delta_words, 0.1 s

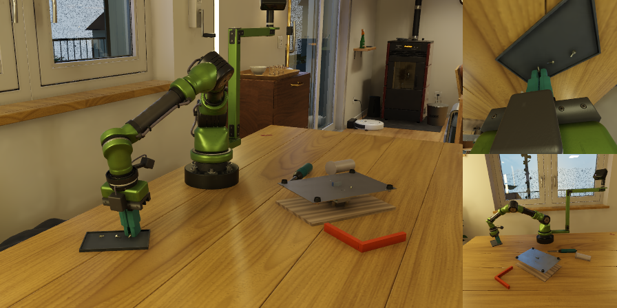R -227 465 1067, 7 98 20, -95 0 32, 6. Camera 1244, 0 26 97, 100 -1 0

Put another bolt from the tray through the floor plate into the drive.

R near 1 tipaway 0 close 6
